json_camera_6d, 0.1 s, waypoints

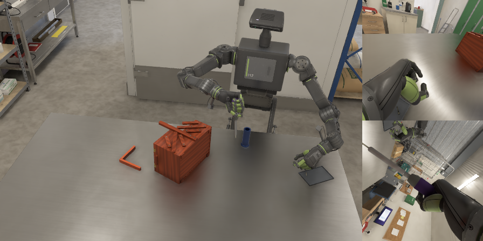R 253 -25 1585, 15 67 -72, 99 -9 12, 0, tips 35 63 103, 20 37 69, 6 36 68, -9 33 64, -22 38 55. L 558 206 1807, -69 34 64, 44 -51 74, 8, tips 17 -31 106, 18 -64 108, 6 -44 74, -10 -40 66, -21 -39 59. Base. Camera 2090, 1 -80 -60
{"right": {"position": [0.253, -0.025, 1.585], "rotation": [-0.014, 0.732, 0.681, 0.989, -0.089, 0.116], "gripper": 0.000, "thumb": [0.035, 0.063, 0.103], "index": [0.020, 0.037, 0.069], "middle": [0.006, 0.036, 0.068], "ring": [-0.009, 0.033, 0.064], "little": [-0.022, 0.038, 0.055]}, "left": {"position": [0.558, 0.206, 1.807], "rotation": [-0.581, -0.789, -0.202, 0.435, -0.510, 0.742], "gripper": 0.008, "thumb": [0.017, -0.031, 0.106], "index": [0.018, -0.064, 0.108], "middle": [0.006, -0.044, 0.074], "ring": [-0.010, -0.040, 0.066], "little": [-0.021, -0.039, 0.059]}, "base": [0.000, 0.000, 0.000]}

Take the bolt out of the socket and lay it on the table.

{"right": {"position": [0.330, -0.022, 1.588], "rotation": [-0.001, 0.731, 0.682, 0.985, -0.119, 0.129], "gripper": 0.000, "thumb": [0.034, 0.066, 0.102], "index": [0.021, 0.045, 0.058], "middle": [0.006, 0.044, 0.058], "ring": [-0.010, 0.043, 0.052], "little": [-0.021, 0.037, 0.055]}, "left": {"position": [0.525, 0.195, 1.810], "rotation": [-0.468, -0.786, -0.405, 0.298, -0.572, 0.764], "gripper": 0.008, "thumb": [0.017, -0.031, 0.106], "index": [0.017, -0.064, 0.108], "middle": [0.006, -0.044, 0.075], "ring": [-0.010, -0.041, 0.065], "little": [-0.021, -0.039, 0.058]}, "base": [0.000, 0.000, -0.001]}
